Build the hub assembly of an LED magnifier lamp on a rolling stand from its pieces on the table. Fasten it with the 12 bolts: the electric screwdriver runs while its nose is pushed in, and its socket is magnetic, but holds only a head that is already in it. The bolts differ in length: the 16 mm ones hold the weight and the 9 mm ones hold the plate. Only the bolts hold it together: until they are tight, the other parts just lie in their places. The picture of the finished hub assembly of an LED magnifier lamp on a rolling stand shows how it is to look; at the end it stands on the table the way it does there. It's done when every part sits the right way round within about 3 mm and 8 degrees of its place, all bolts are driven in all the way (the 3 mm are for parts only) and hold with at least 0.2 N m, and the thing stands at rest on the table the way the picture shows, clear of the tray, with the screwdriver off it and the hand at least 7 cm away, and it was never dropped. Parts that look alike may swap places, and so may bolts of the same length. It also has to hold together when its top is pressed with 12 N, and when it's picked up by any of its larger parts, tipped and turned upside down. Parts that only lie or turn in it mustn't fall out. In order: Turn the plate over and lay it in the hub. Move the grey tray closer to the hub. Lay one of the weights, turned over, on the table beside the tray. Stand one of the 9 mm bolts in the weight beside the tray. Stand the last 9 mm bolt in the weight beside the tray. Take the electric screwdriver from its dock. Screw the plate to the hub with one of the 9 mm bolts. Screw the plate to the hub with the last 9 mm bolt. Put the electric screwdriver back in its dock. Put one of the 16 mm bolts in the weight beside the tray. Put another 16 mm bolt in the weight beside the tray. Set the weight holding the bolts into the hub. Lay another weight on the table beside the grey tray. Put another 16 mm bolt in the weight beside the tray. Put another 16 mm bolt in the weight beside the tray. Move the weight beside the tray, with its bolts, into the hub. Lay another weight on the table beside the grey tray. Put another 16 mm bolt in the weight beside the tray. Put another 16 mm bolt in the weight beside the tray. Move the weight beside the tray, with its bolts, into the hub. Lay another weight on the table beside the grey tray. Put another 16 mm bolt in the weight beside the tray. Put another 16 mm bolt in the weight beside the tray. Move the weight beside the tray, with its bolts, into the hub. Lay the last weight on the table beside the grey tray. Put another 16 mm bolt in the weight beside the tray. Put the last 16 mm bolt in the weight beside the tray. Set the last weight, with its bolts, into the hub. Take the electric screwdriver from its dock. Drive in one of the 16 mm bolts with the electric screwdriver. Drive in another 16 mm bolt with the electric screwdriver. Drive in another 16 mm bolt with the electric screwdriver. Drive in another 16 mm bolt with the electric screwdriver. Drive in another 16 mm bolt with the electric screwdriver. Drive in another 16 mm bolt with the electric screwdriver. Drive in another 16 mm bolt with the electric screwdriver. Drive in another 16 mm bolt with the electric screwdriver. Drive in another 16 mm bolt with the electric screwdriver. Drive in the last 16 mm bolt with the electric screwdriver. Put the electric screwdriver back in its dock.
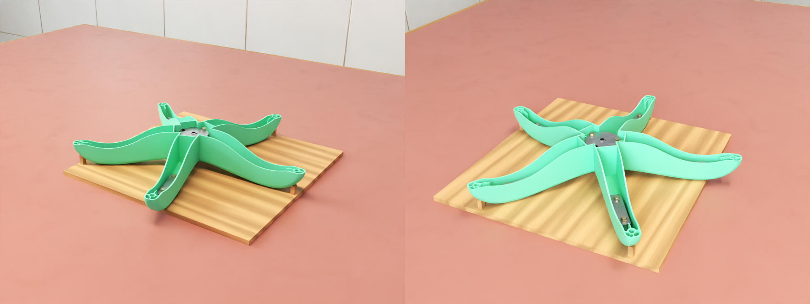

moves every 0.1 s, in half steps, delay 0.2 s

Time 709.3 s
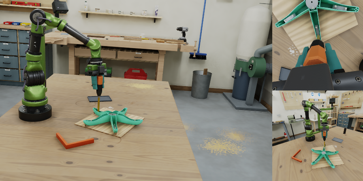C518 R457613619512599489432501427036e382523607

hold
hold
hold
R497506500
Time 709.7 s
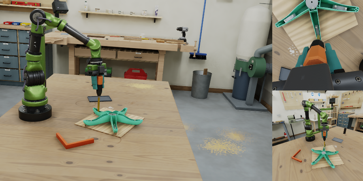C518 R457613619512599489432501427036e382523607

R497508500
R497508500
R497508500
R497508500
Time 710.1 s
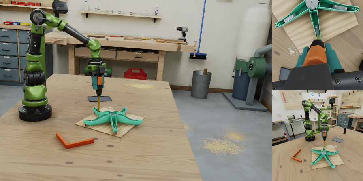C518 R457614619512599489432501427036e382523607

R497508500
R497508500
hold
R497508500
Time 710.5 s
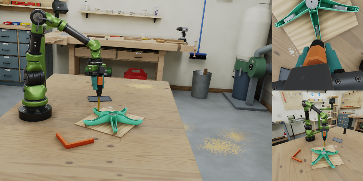C518 R457614619512599489432501427036e382523606

hold
hold
hold
hold
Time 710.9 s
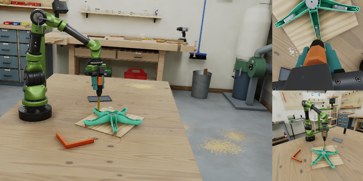C518 R457614619512599489432500427036e383523606

hold
R497508500
hold
hold
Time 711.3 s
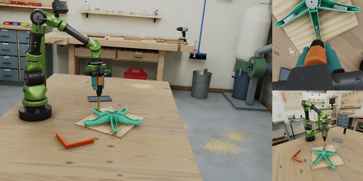C518 R457614619512599489432500427036e383523606

R497508500
hold
hold
hold
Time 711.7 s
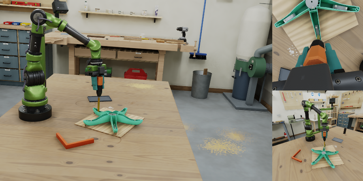C518 R457614619512599489432500427036e383523606

hold
R497508500
hold
hold
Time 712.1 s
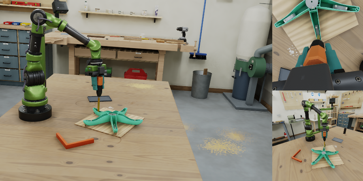C518 R457614619512599489432500427036e383523606

hold
R497508500
hold
hold
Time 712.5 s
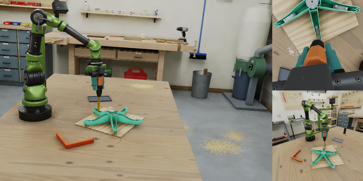C518 R457615619512599489432500426036e383523606

hold
hold
hold
R497508500
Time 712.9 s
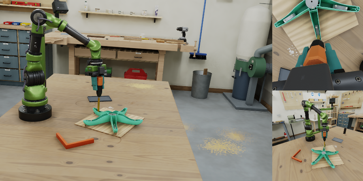C518 R457615619512599489432500427036e383523606

hold
hold
hold
R497510500
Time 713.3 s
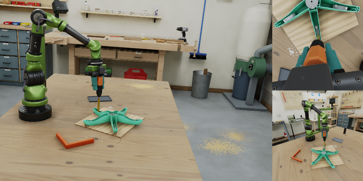C518 R457615619512599489432500427036e383523606

hold
hold
hold
hold
hold
